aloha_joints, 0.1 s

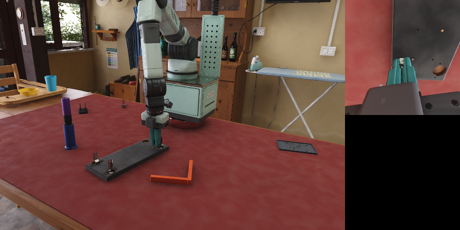R joints -4 51 12 121 -39 14 43, 370 62 810, -5 0 -100, 11 -99 0, 6. Camera 1125 572 1240, -82 -47 -33, -51 86 2
[-0.063, 0.887, 0.208, 2.110, -0.672, 0.252, 0.748, 0.06]

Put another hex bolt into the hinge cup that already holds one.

[-0.069, 0.898, 0.203, 2.104, -0.673, 0.247, 0.751, 0.00]
